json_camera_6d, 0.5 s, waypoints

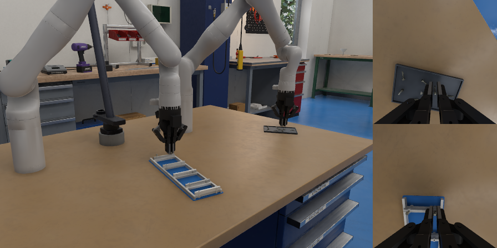R -57 77 1085, -1 97 25, 87 -12 48, 6. L 458 -15 1464, -1 96 26, 100 0 3, 8. Camera 408, 1 -96 -26
{"right": {"position": [-0.057, 0.077, 1.085], "rotation": [-0.498, -0.225, 0.837, 0.867, -0.121, 0.484], "gripper": 0.006}, "left": {"position": [0.458, -0.015, 1.464], "rotation": [-0.026, -0.262, 0.965, 1.000, 0.002, 0.027], "gripper": 0.008}}

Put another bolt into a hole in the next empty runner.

{"right": {"position": [-0.053, 0.079, 1.087], "rotation": [0.085, -0.256, 0.963, 0.996, 0.033, -0.079], "gripper": 0.000}, "left": {"position": [0.458, -0.015, 1.464], "rotation": [-0.026, -0.263, 0.964, 1.000, 0.002, 0.028], "gripper": 0.009}}
